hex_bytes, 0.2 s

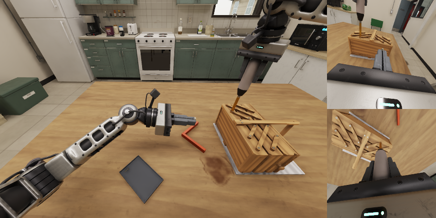R 309 176 408, 9 99 9, -69 0 72, 35. L 96 283 289, 99 11 -2, -2 0 -100, 2. Base. Camera 486, 0 62 78, 100 0 0

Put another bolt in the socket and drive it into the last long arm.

800800800800800800C40800800800800800800FF2800800800
